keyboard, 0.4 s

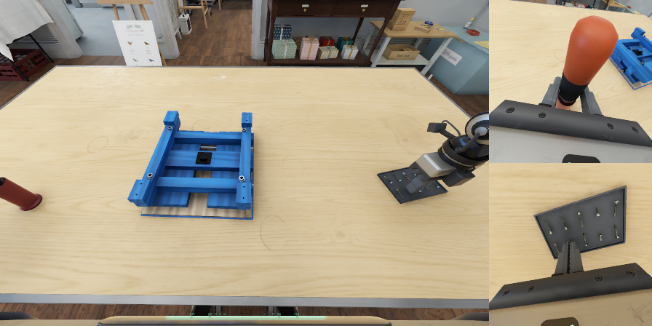R 446 431 255, 0 100 0, 98 0 18, 2. L -559 337 230, 43 50 75, 87 0 -50, 36. Base. Head 0 52. Camera 458, 0 79 61, 100 0 0

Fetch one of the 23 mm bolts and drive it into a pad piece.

R> r3 w1 x2 L> x10
